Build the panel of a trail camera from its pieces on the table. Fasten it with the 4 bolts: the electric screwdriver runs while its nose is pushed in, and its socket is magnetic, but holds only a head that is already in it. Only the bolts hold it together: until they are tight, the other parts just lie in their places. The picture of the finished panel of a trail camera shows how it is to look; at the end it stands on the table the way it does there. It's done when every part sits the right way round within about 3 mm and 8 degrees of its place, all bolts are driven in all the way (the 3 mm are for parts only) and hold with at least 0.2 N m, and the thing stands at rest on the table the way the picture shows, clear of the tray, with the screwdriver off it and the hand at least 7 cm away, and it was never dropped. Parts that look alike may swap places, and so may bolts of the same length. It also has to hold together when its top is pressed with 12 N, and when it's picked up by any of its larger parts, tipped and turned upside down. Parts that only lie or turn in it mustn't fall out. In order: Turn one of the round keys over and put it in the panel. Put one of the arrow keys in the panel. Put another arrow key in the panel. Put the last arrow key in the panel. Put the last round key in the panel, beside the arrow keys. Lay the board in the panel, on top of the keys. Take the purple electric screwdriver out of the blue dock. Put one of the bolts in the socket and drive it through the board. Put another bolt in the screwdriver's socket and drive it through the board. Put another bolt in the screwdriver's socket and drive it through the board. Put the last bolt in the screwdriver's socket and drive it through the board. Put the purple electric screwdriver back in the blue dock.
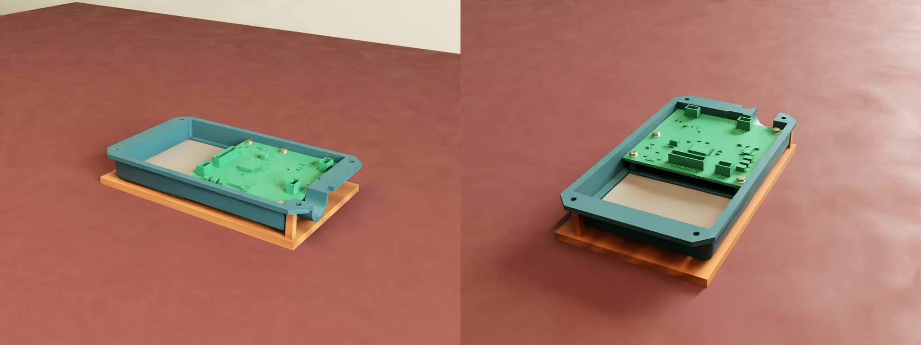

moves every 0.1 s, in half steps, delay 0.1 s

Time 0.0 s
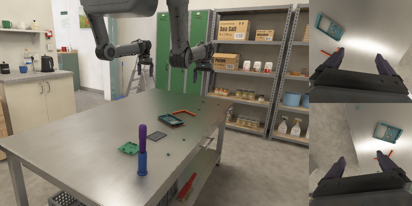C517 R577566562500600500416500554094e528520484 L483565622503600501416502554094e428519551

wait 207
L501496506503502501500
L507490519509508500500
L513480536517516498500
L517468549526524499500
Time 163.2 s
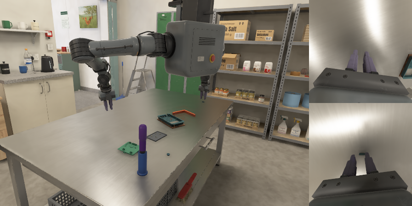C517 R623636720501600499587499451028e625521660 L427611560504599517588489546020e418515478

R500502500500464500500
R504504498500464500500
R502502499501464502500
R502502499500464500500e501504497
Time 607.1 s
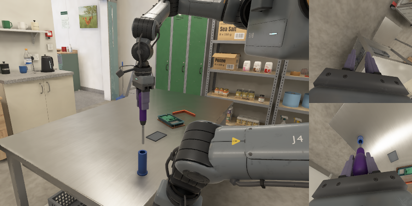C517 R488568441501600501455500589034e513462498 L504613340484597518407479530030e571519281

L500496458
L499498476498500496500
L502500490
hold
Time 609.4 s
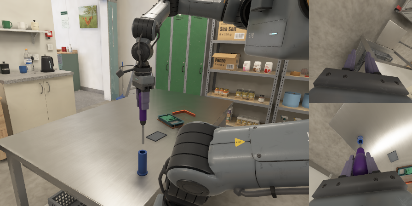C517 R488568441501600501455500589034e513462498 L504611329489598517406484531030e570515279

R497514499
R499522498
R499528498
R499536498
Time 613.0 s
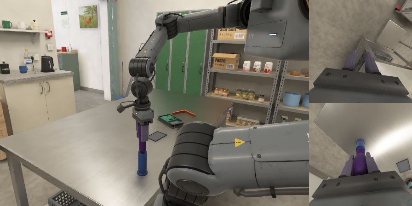C517 R488602441501600501454500589034e511486492 L504612329489598517406484531030e570515279

R497498499
hold
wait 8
R497500499501500502516
hold
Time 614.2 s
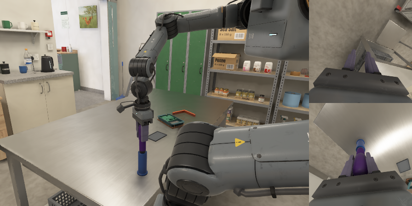C517 R488602441501600501454500589034e511486492 L504612329489598517406484531030e570515279

hold
R497500499498500501500
hold
hold
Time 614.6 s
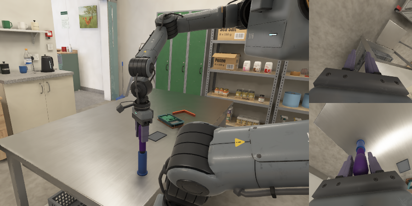C517 R487602441501600500454500589050e511486491 L504611329489598517406484531030e570515279

hold
hold
hold
R500496500
R500488500
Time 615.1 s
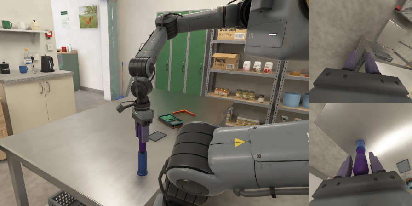C517 R487602441500600500454500589050e511486492 L504611329489598517406484531030e570515279

R500472500
R500452500
R500430500
R500418500
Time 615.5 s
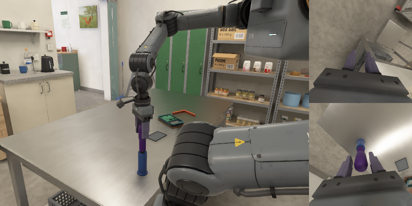C517 R487596441500600500454500589050e511482494 L504611329489598517406484531030e570515279

R500420500
R502430499
R502450499
R500470500
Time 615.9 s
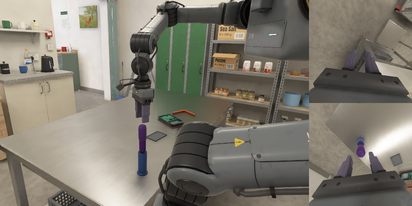C517 R487579441500600500454500589050e512472498 L504611329489598517406484531030e570515279

R500488500
hold
hold
hold
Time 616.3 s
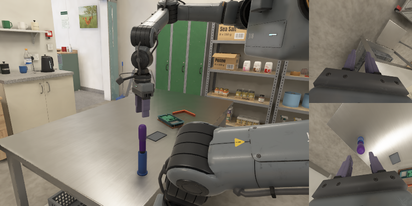C517 R487575441500600500454500589050e512470498 L504611329489598517406484531030e570515279

hold
hold
hold
hold
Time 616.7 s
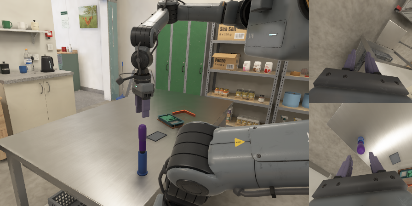C517 R487575441500600500454500589050e512470498 L504611329489598517406484531030e570515279

hold
hold
hold
hold
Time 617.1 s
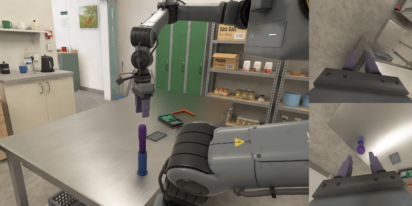C517 R487575441500600500454500589050e512470498 L504611329489598517406484531030e570515279

done
